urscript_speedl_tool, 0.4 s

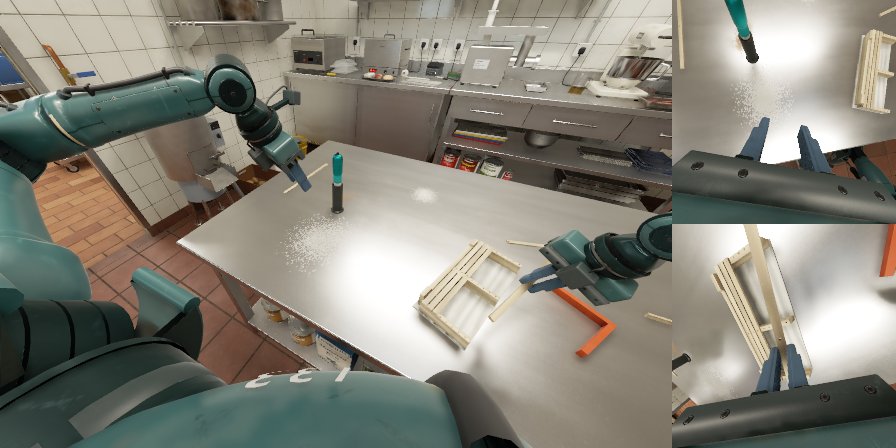R 397 393 257, -19 94 28, 51 34 -79, 10. L -80 255 424, 33 90 27, 63 0 -78, 40. Base. Head 26 42. Camera 536, 0 67 74, 100 0 0

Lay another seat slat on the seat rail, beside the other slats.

speedl(in_tool([0.000, 0.000, 0.000, 0.00, 0.00, 0.00]), a=5) # right
rq_move(255) # right
speedl(in_tool([0.000, 0.000, 0.000, 0.00, 0.00, 0.00]), a=5) # left
rq_move(162) # left
set_base([0.000, 0.000, 0.304])
set_head([0.00, 0.00])
